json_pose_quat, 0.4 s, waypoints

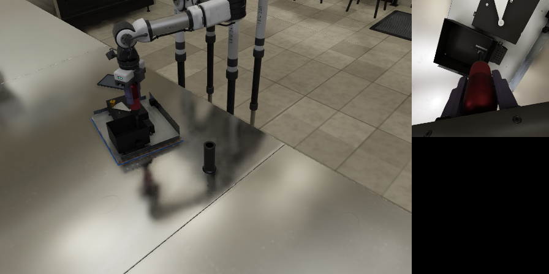R 724 133 193, 0 -1 -100, -98 -20 0, 35. Base. Camera 1401 910 856, -63 -44 -64, -58 82 0
{"arm": {"position": [0.724, 0.133, 0.193], "rotation": [0.005, 0.776, -0.631, 0.006], "gripper": 0.035}, "base": [0.000, 0.000, 0.000]}

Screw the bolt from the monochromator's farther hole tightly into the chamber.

{"arm": {"position": [0.724, 0.133, 0.197], "gripper": 0.025}}
